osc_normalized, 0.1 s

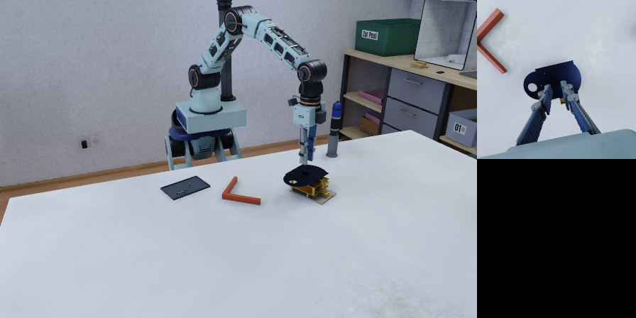R 600 178 132, -1 2 -100, -47 88 2, 24. Base. Camera 1581 -430 663, -85 32 -43, 35 93 -1

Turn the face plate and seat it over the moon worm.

[0.007, -0.007, -0.023, -0.008, -0.004, -0.011, 0.66, 0.000, 0.000, 0.000]
